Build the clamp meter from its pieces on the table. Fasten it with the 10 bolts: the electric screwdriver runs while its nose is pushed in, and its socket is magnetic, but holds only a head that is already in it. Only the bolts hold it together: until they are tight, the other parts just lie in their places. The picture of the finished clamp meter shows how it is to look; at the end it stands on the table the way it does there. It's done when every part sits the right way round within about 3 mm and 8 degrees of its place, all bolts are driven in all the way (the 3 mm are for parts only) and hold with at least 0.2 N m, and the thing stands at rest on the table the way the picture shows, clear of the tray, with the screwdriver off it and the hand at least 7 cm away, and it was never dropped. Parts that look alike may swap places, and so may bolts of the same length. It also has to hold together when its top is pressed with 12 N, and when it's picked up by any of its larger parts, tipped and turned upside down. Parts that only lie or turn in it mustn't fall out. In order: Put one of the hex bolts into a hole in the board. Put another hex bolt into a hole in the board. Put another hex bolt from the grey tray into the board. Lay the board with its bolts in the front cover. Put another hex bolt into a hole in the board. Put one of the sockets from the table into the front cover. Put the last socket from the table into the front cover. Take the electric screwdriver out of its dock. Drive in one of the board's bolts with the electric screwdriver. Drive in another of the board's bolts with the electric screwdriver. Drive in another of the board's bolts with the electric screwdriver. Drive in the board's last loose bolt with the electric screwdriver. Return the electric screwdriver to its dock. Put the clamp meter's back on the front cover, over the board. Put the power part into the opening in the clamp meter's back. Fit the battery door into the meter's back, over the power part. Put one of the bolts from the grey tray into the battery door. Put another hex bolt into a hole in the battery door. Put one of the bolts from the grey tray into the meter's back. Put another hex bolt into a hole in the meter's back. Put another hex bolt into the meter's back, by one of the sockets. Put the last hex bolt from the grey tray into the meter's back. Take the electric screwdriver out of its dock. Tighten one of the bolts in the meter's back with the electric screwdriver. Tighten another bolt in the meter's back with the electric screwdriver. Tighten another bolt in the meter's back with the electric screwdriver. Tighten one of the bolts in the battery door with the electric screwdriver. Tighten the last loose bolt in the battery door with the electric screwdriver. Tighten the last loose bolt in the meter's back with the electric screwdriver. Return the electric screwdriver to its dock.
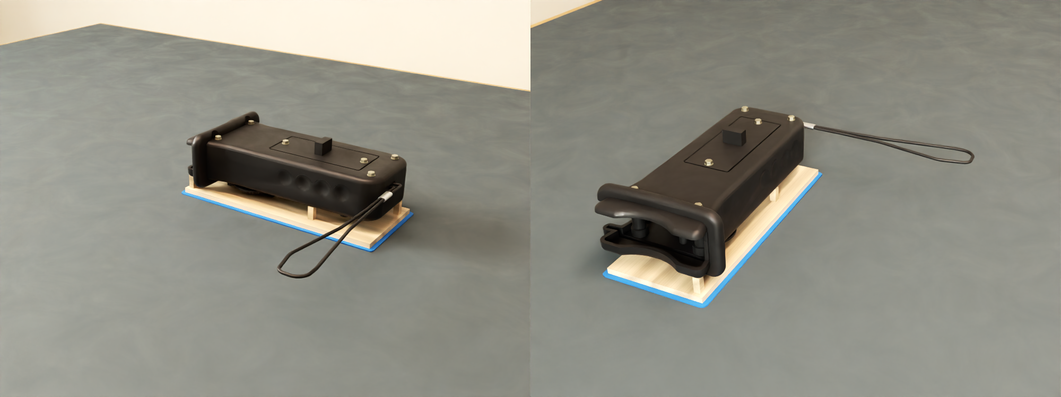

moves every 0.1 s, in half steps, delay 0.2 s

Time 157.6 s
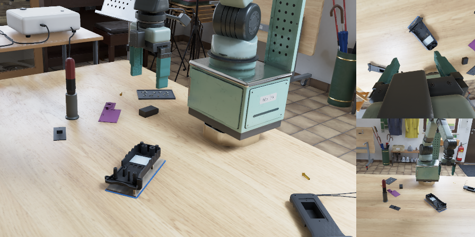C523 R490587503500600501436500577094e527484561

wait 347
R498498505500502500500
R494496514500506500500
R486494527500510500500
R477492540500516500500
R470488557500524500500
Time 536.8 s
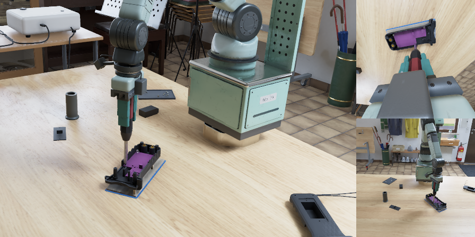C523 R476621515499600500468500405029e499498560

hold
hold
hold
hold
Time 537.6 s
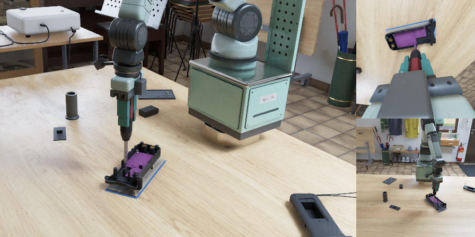C523 R476621515499600500468500405029e499499560

hold
hold
hold
Re477510513
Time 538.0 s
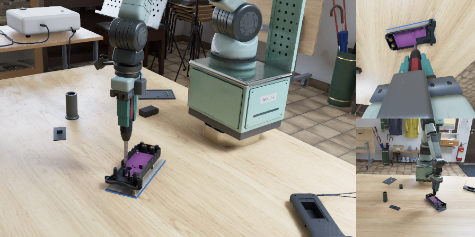C523 R476621515499600500468500405029e499499560

hold
hold
R502500499
R502496499
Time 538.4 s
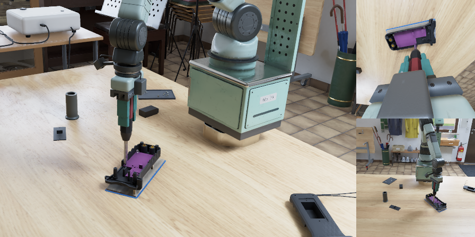C523 R476621515499600500468500405029e497499562

R500500500
R502500499
R501500502
hold
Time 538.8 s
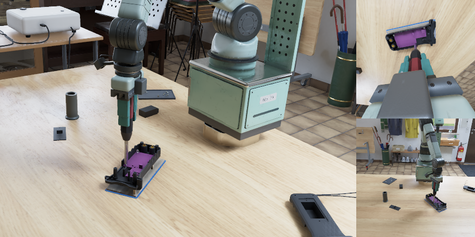C523 R476621515499600500468500405029e497499562

R497500499
R498502496
R504502498
hold
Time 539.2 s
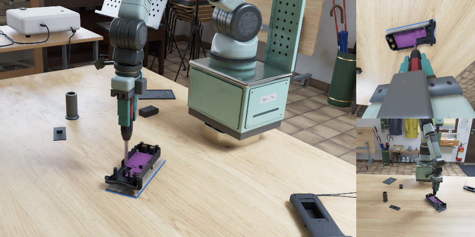C523 R476621515499600501468500405029e497499562

R501502502
R496502502
R498502501
hold
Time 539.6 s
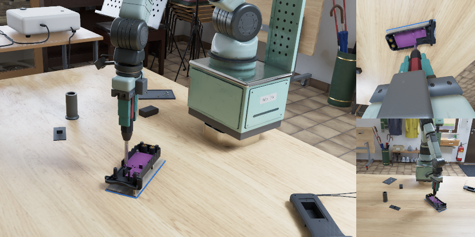C523 R476621515499600500468500405029e497499563

hold
R500502500
hold
hold
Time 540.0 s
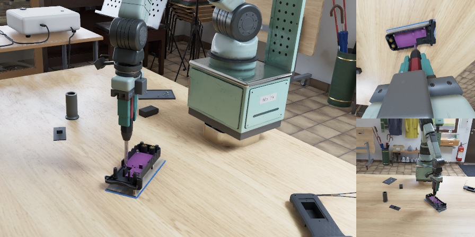C523 R476621515499600500468500405029e497499563

hold
hold
hold
R500504500
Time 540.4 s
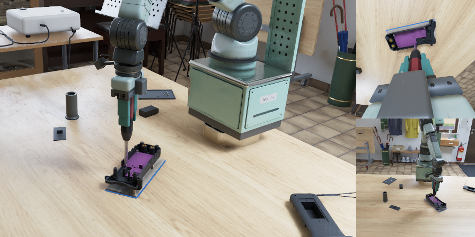C523 R476621515499600500468500405029e497499562

hold
R500506500
hold
hold
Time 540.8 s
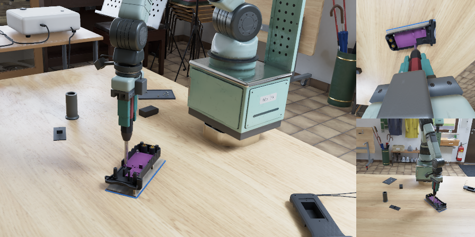C523 R476621515499600500468500405029e497499562

hold
R500506500
hold
hold
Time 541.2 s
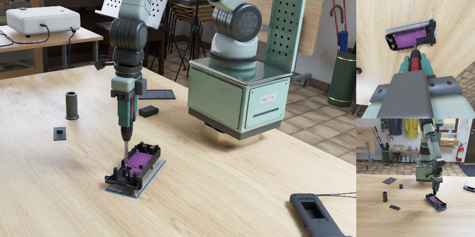C523 R476621515499600500468500405029e497499562

R500506500
hold
hold
R500506500
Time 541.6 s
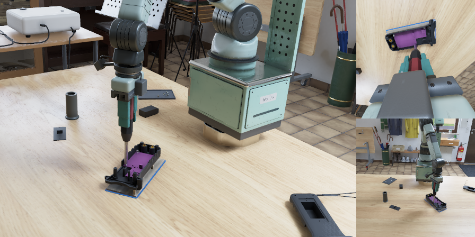C523 R476622515499600500468500405029e497500562

hold
hold
R501506502
hold
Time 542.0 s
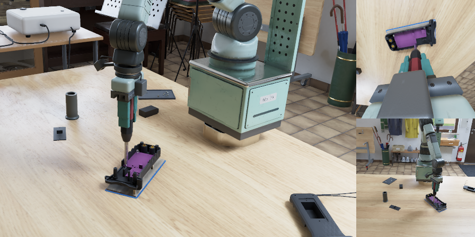C523 R476622515499600500468500405029e496500562

R500506500
hold
hold
hold
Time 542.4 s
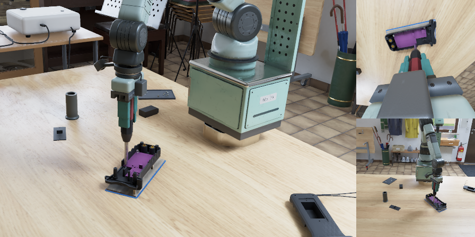C523 R476622515499600500468500405029e496500562

R500506500
hold
hold
R500506500
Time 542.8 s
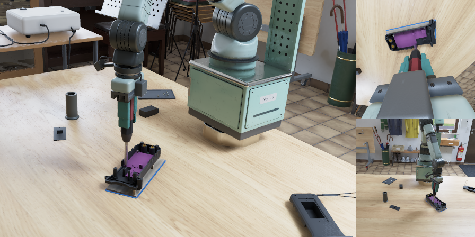C523 R476622515499600500468500405029e496500562

hold
hold
hold
Re489506505
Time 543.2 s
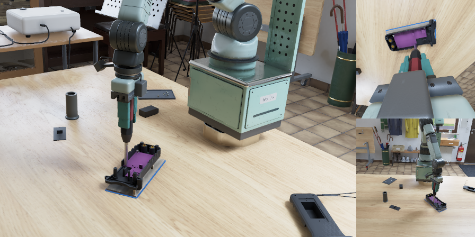C523 R476622515499600500468500405029e496500562

hold
hold
R501506502
hold
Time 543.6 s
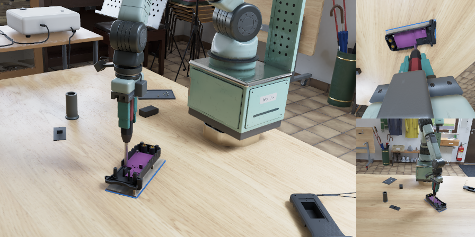C523 R476622515499600500468500405029e495500563

hold
hold
R500506500
hold
